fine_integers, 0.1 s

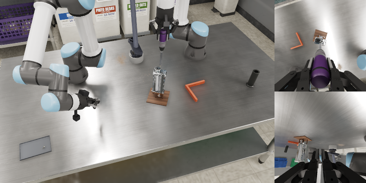R 461 -340 160, -44 63 -64, -78 -62 -6, 6. L 379 29 421, 1 0 -100, -26 -97 0, 32. Camera 1279 -348 1043, -67 19 -72, 27 96 -1
46076,-34013,15972,-22783,10662,10251,599,37901,2871,42102,31121,-4050,115,3153

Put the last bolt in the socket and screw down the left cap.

47611,-38531,14295,-24009,10884,8740,799,38277,4929,41502,30666,-7034,130,2173
